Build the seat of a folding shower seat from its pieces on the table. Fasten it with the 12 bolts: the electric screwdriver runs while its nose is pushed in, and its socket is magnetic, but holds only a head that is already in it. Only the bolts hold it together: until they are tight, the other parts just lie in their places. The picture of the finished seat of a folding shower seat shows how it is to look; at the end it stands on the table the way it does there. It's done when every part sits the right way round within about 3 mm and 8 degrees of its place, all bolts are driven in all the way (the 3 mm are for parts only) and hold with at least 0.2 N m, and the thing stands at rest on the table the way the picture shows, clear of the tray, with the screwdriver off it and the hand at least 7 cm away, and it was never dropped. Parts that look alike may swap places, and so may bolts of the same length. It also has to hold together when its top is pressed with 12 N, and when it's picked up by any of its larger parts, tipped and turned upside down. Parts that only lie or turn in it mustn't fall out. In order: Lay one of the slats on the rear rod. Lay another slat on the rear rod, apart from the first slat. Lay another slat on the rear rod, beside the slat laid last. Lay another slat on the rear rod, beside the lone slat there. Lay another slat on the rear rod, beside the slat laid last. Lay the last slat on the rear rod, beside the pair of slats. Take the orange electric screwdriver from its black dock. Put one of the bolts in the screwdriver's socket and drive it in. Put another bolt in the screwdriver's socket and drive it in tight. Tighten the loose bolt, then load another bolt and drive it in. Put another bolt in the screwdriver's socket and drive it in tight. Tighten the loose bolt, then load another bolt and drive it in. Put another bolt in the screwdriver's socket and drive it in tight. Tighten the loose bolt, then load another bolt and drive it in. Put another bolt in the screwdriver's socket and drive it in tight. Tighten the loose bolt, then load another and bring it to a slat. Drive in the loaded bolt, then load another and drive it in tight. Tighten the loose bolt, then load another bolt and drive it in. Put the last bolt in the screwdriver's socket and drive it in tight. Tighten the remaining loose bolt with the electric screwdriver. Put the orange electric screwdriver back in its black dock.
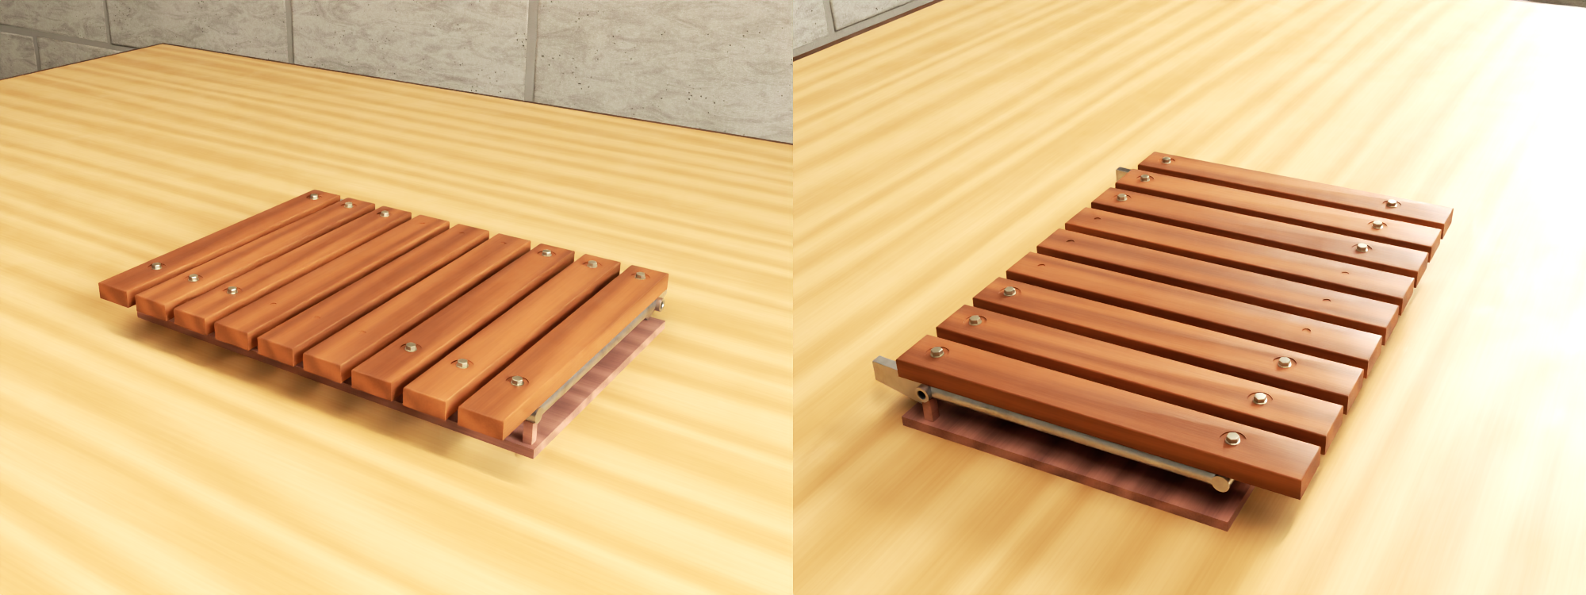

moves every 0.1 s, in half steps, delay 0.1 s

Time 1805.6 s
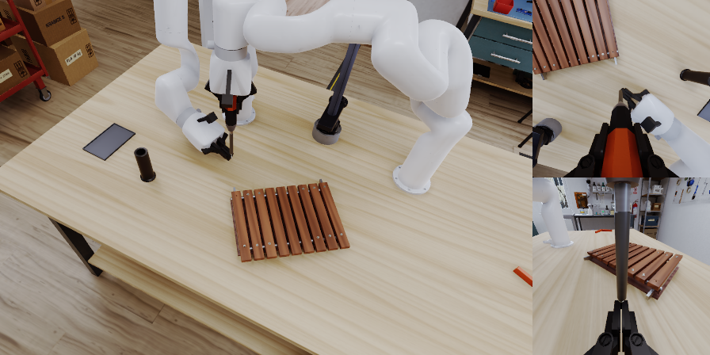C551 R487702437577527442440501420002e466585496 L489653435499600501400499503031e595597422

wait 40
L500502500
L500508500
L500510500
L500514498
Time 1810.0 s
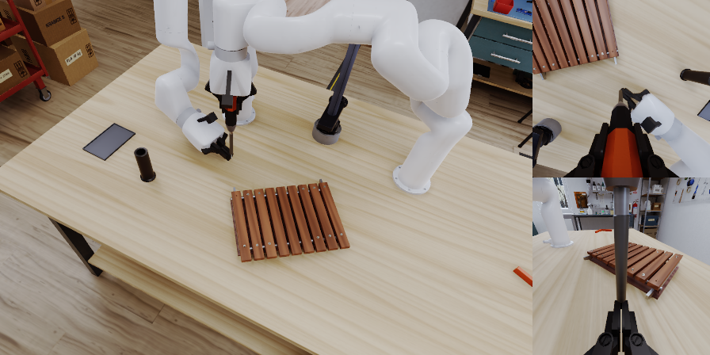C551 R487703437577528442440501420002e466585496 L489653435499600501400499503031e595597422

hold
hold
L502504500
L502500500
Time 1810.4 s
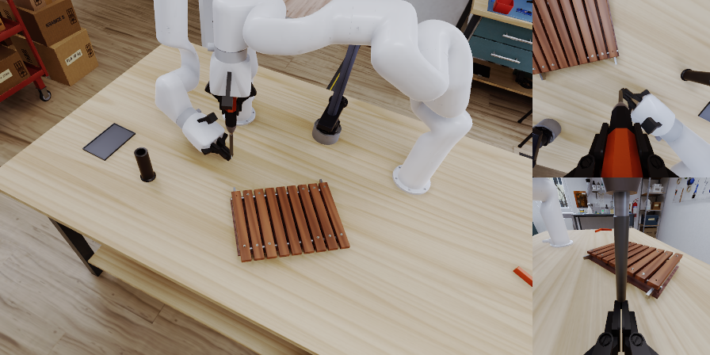C551 R487703437577528442440501420002e466585496 L489654435500600501400499503031e595597421

hold
hold
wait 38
L498510500
L498514500
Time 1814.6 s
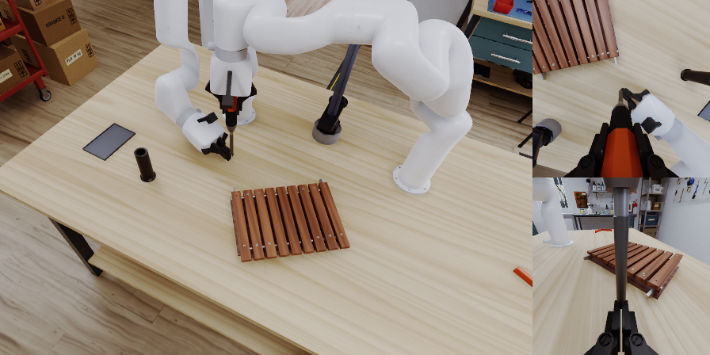C551 R487702437577528442440501420002e466585496 L489653435499600501400499503031e595597422

L498516500
L500512500
L500504500
L500496500
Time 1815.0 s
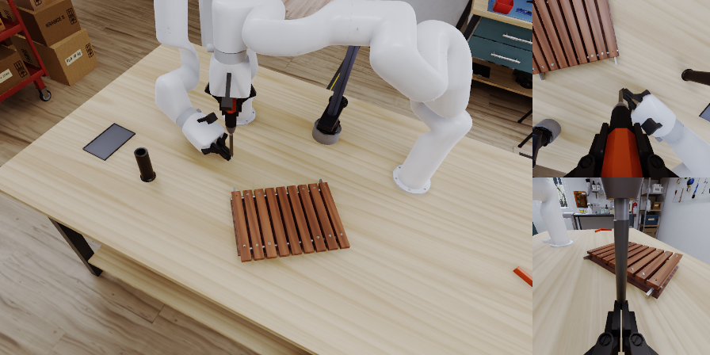C551 R487703437577528442440501420002e466585496 L489654435500600501400500503031e595597422

hold
L498500500
hold
hold
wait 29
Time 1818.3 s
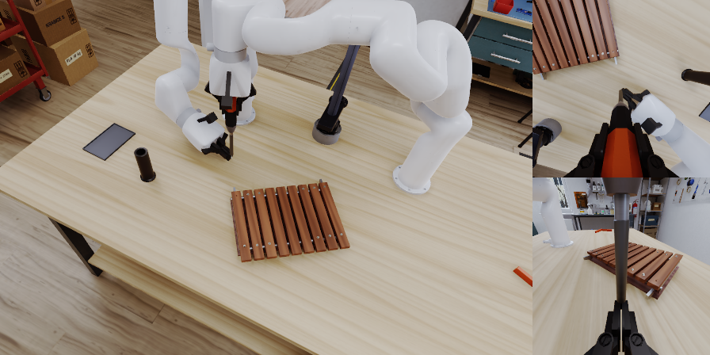C551 R487702437577527442440501420001e466585496 L489654435500600501400500503031e595597422

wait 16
R500500498498500500514
R500500498498500500507
R500498500500500500500
R500498500
hold
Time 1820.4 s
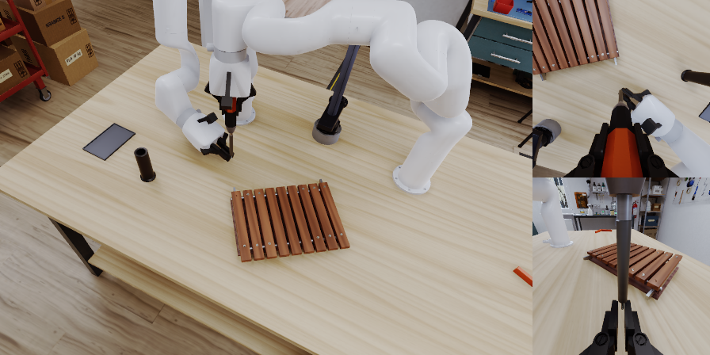C551 R487702437577527442440500420013e466585496 L489654435500600500400500503031e595597422

hold
R495500503
R481494515
R466488525505500497503 L500494500
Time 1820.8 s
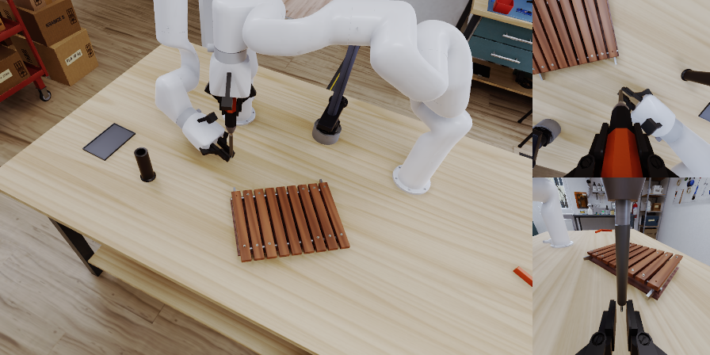C551 R486702437577527442440500420013e466585497 L489654435499600501400499503031e595597422

R460480522514502490500 L500486500
R466476513530502479509 L501480494
R467468503548502465500 L504484478
R470464495564502456507 L507492455
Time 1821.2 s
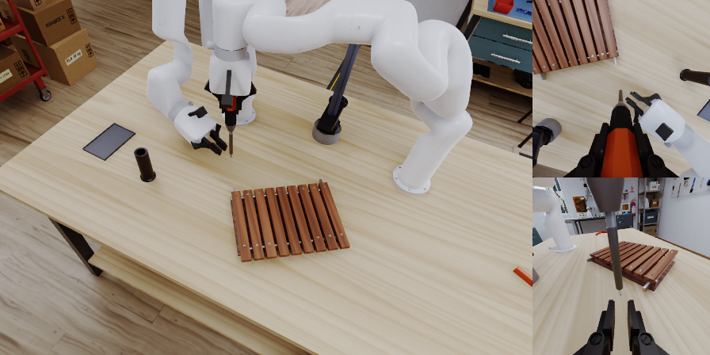C551 R479699441578528444439513422020e469584499 L489652434499600501400499503031e595597422

R475462492571504453500 L512498425
R475460492575504453506 L515498407
R475460494574504455500 L517498397502500500500
R475460492574502455507 L518502404
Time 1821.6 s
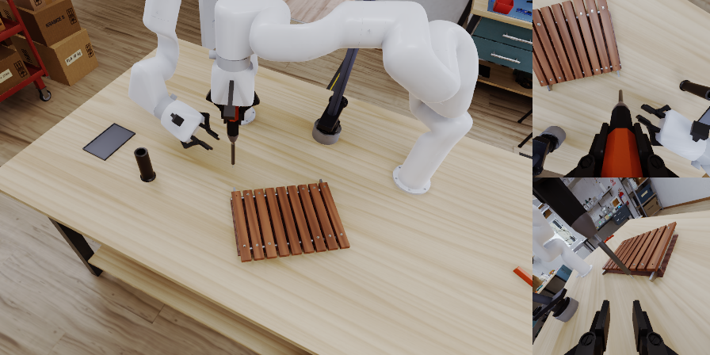C551 R473689440586527457452572449034e469584498 L492651418499600501400499503031e599595416

R475460492576502458500 L514508425
R475460492577502460504 L508514451
R475460492579502462500 L506524477
R477462492579500464504 L503528492
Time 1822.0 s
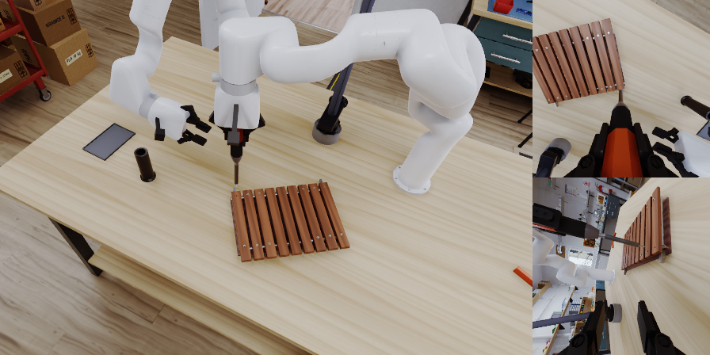C551 R468681438592522469477597500044e465585496 L495654404499600502400499503031e601595413

R477460490580498467500 L502518500
R477460490580498467500
R473460490582498469500e465520490 L500498500
R473462490582496471503
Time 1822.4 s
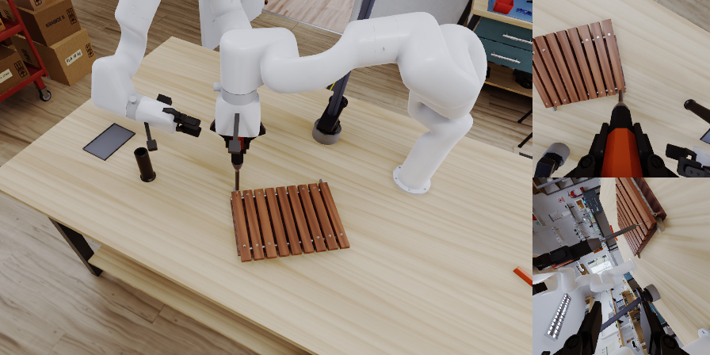C551 R463673436596516479496587549049e461588493 L495657403499600501400499503031e602594413

R473460490581494473500
R475460490583494475500
R475462490579494478500
R479466491572492479500
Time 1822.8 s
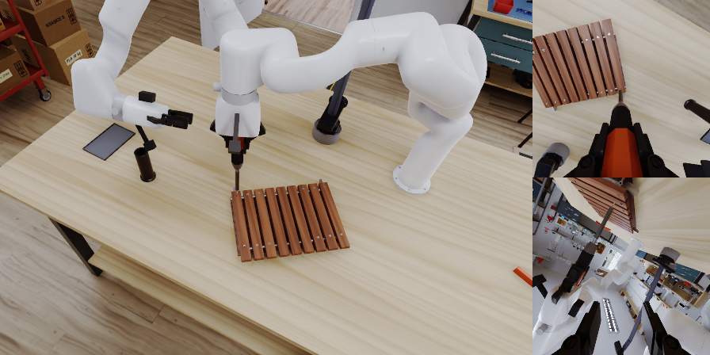C551 R457664433599507490507536593052e453593489 L495657404499600502400499503031e602594413

R483474493555494485500
R487484496536496488500
R494492499517498493500
hold
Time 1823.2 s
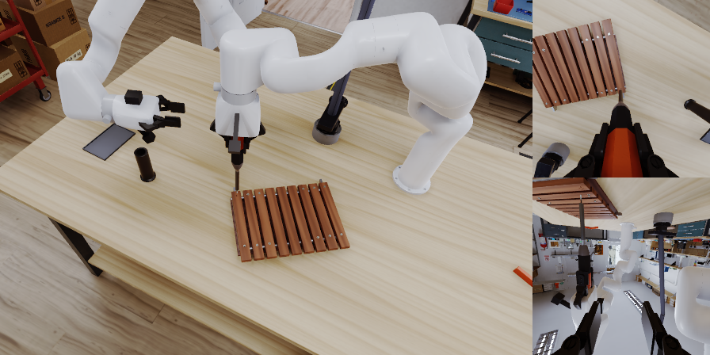C551 R454659432600500495505501600052e450596487 L495657404499600502400499503031e602594413

hold
hold
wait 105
L500502500
L500504500
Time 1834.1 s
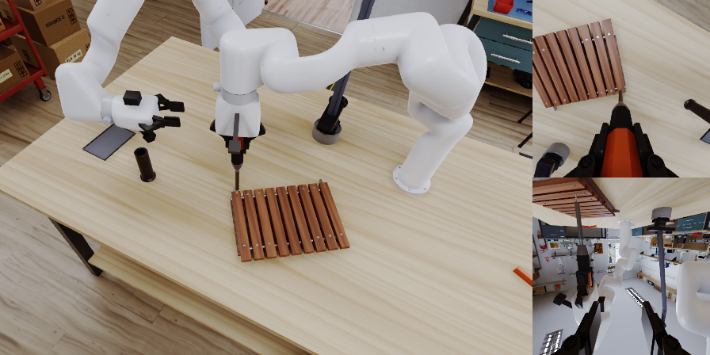C551 R454659432600499495505500600052e450596487 L495657404499600502400499503031e602594413

L500506500
L498504500
L500506502
L500506502
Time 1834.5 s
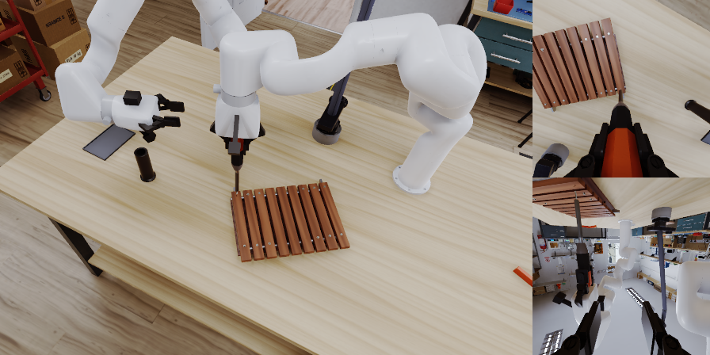C551 R454659432600499495505500600052e450596487 L495659404499600502400499503031e602595413

L500504502
L498504500
L500506500
L500506502
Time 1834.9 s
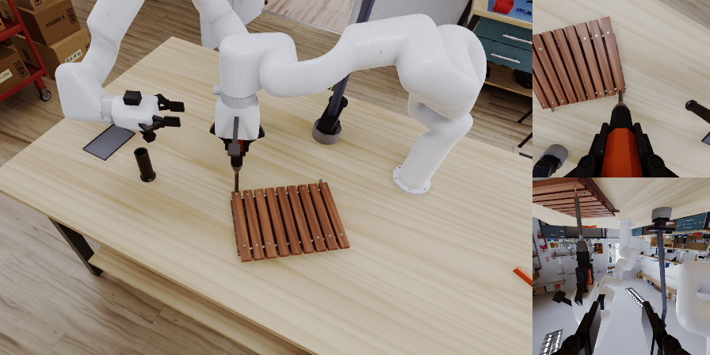C551 R454659432600499495505500600052e450596487 L495661404499600502400499503031e601595413

L500504502
L500504502
hold
hold
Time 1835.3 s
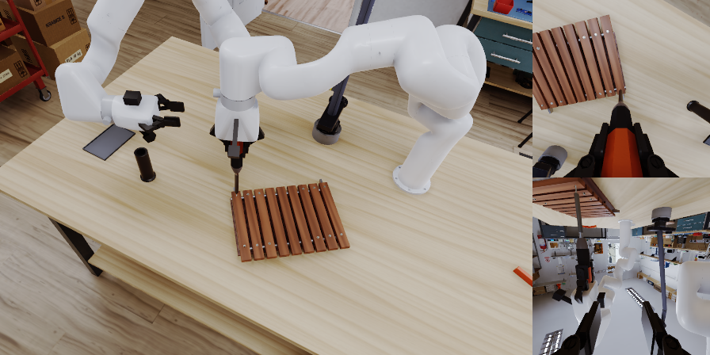C551 R454659432600499495505500600052e450596487 L495662404499600501400499503031e601595413

hold
hold
hold
hold
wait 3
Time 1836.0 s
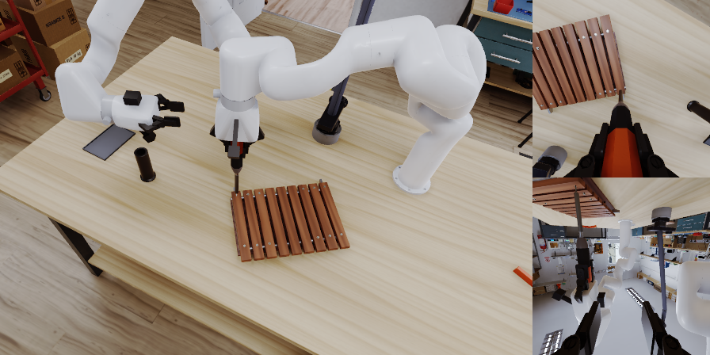C551 R454659432600499495505500600052e450596487 L495662404499600502400499503031e601595413

hold
hold
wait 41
L500500500
L500504500
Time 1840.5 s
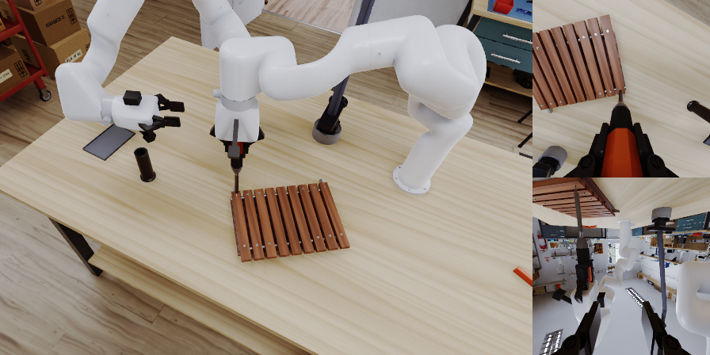C551 R454659432600499495505500600052e450596487 L495662404499600502400499503031e601595413

L500504500
L500504498
L498504498
L500504500
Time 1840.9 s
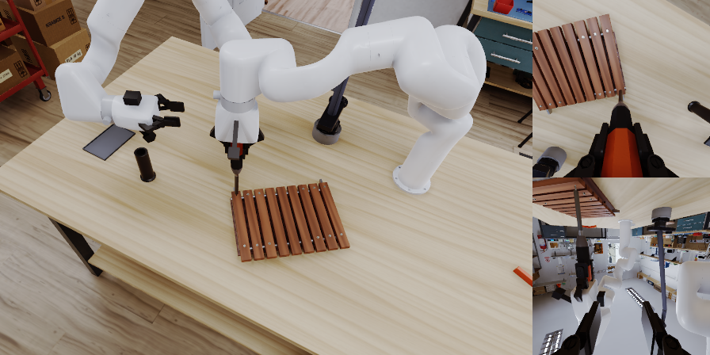C551 R454659432600499495505500600052e450596487 L495663404499600502400499503031e601595412

L500504500
L500502500
L500504500
L500506500
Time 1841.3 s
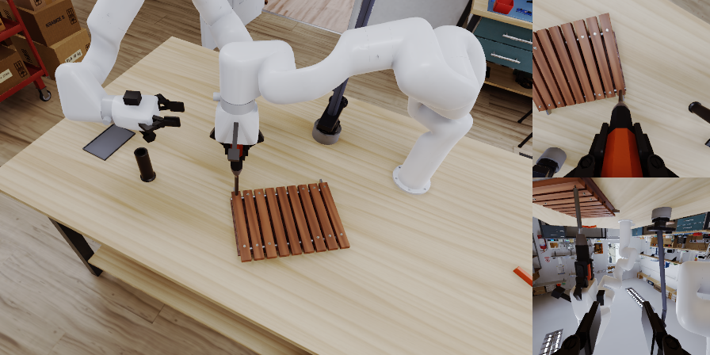C551 R454659432600499495505500600052e450596487 L495664404500600502400499503031e601595412

hold
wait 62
L502508500
L504516501
L504522501
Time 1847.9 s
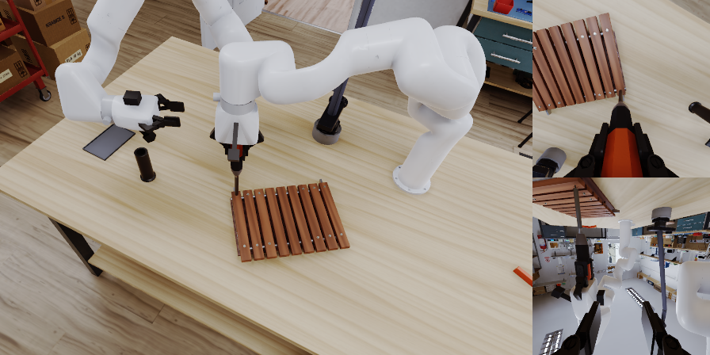C551 R454659432600499495505500600052e450596487 L495665404499600501400499503031e601595412

hold
hold
hold
hold
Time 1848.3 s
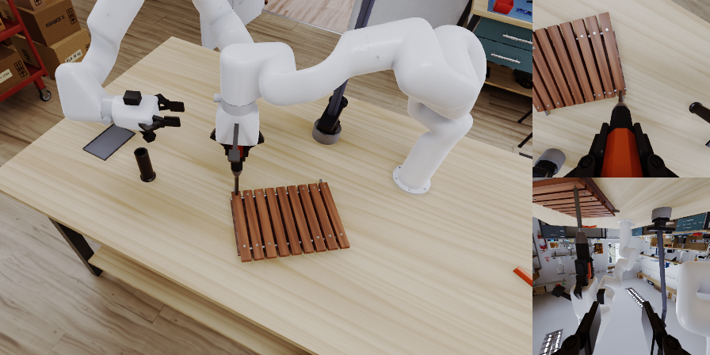C551 R454659432600499495505500600052e450596487 L495665404499600501400499503031e601595412

hold
L504516501
L502516500
hold
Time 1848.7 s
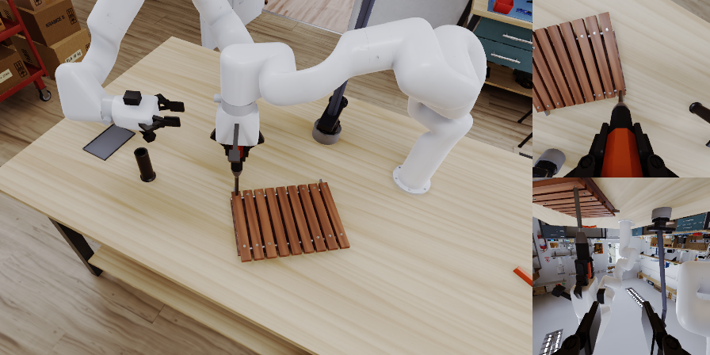C551 R454659432600499495505500600052e450596487 L495665404499600501400499503031e602595412

L502516498
hold
L502516500
hold
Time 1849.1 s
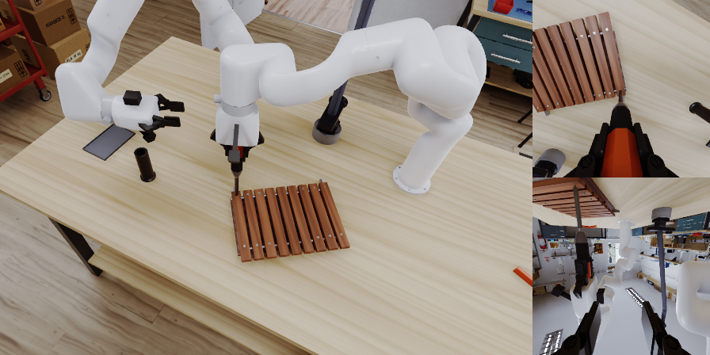C551 R454659432600499495505500600052e450596487 L495665404499600501400499503031e601595412

L502516500
L502518498
hold
hold
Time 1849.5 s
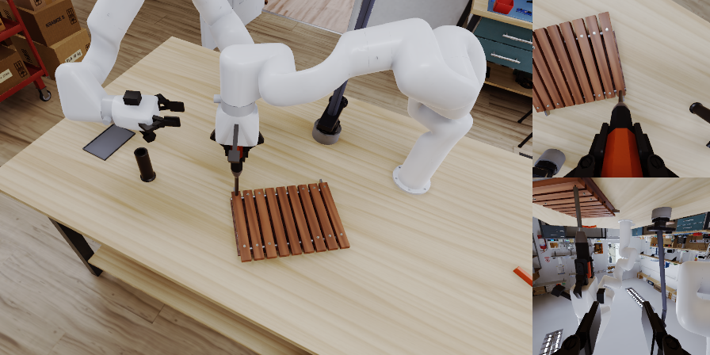C551 R454659432600499495505500600052e450596487 L495666404499600502400499503031e601595412

L502518500
hold
L502518500
hold
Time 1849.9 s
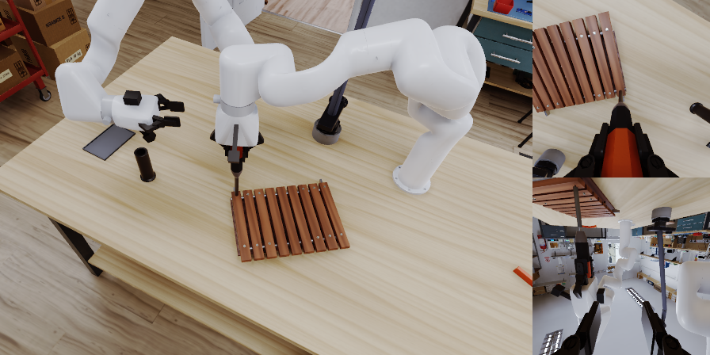C551 R454659432600499495505500600052e450596487 L495666404499600501400499503031e601595412

L504520501
hold
hold
L502520498
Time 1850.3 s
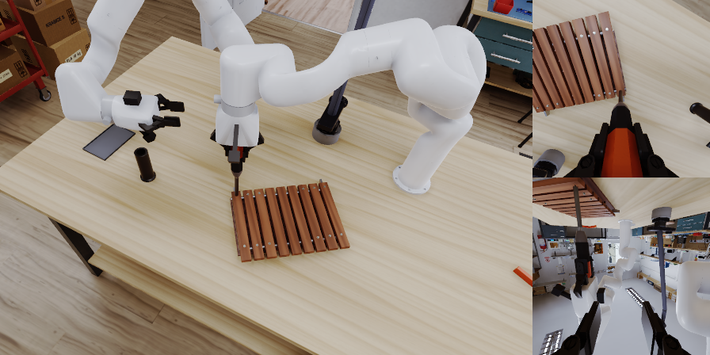C551 R454659432600499495505500600052e450596487 L495666404499600501400499503031e601595412

hold
L502520500
hold
hold
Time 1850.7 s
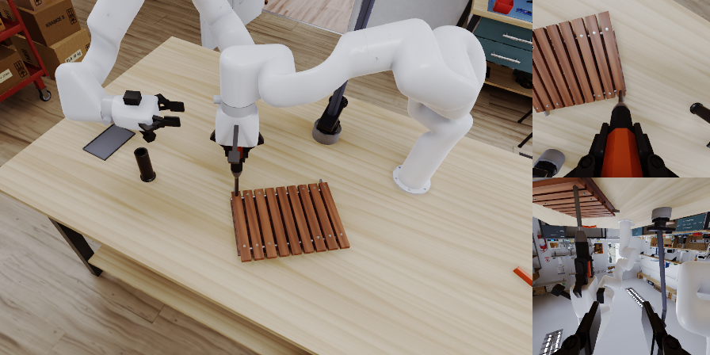C551 R454659432600499495505500600052e450596487 L495666404499600501400499503031e601595412

hold
hold
hold
hold
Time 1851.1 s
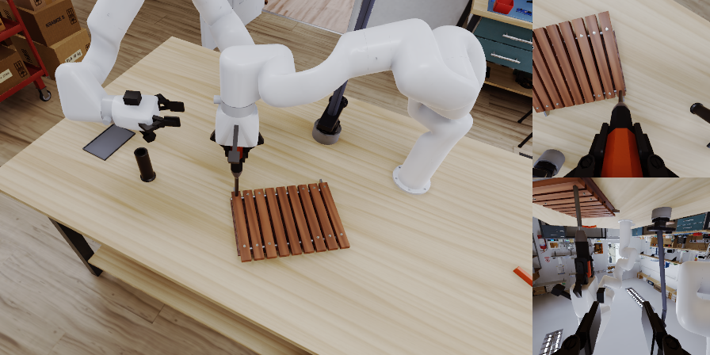C551 R454659432600499495505500600052e450596487 L495666404499600501400499503031e601595412

hold
hold
hold
hold
